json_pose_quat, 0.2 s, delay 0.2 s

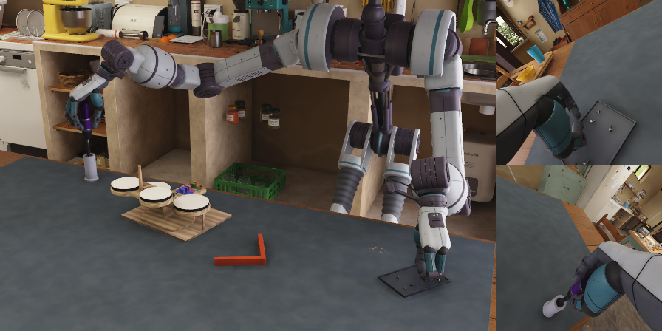R 584 -829 962, -2 -5 -100, 72 -70 2, 24, tips 22 35 153, 34 78 154, 9 82 154. L 753 330 789, 4 -2 -100, -88 -47 -3, 0, tips 24 -45 133, 27 -72 135, 8 -54 93. Base. Camera 2017 472 1547, -84 -41 -37, -44 90 0
{"right": {"position": [0.584, -0.829, 0.962], "rotation": [0.019, 0.921, 0.389, -0.018], "gripper": 0.024, "thumb": [0.022, 0.035, 0.153], "index": [0.034, 0.078, 0.154], "middle": [0.009, 0.082, 0.154]}, "left": {"position": [0.753, 0.330, 0.789], "rotation": [0.003, -0.858, 0.513, -0.022], "gripper": 0.000, "thumb": [0.024, -0.045, 0.133], "index": [0.027, -0.072, 0.135], "middle": [0.008, -0.054, 0.093]}, "base": [0.000, 0.000, 0.000]}

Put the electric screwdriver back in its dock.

{"right": {"position": [0.581, -0.829, 0.919], "rotation": [0.020, 0.921, 0.390, -0.018], "gripper": 0.009, "thumb": [0.023, 0.059, 0.146], "index": [0.032, 0.070, 0.151], "middle": [0.008, 0.068, 0.149]}, "left": {"index": [0.027, -0.071, 0.135], "middle": [0.009, -0.055, 0.093]}}
